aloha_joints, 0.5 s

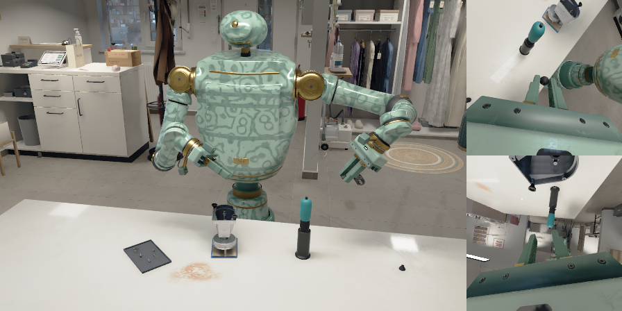R joints 24 13 -23 121 86 -92 -24, 429 5 244, 24 85 -47, -94 8 -33, 30. L joints 12 78 -4 107 144 -101 -7, 378 364 246, -1 -59 -81, -83 -45 33, 18. Torso joints 342. Base. Camera 1553 244 735, -92 -18 -35, -19 98 0
[0.202, 1.358, -0.064, 1.873, 2.519, -1.765, -0.129, 0.16, 0.415, 0.220, -0.398, 2.114, 1.508, -1.612, -0.421, 0.28, 0.342, 0.000, 0.000, 0.000]

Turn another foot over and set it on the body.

[0.409, 1.091, -0.298, 1.860, 2.592, -1.557, 0.224, 0.14, 0.407, 0.208, -0.401, 2.105, 1.492, -1.601, -0.434, 0.28, 0.343, 0.000, 0.000, 0.000]
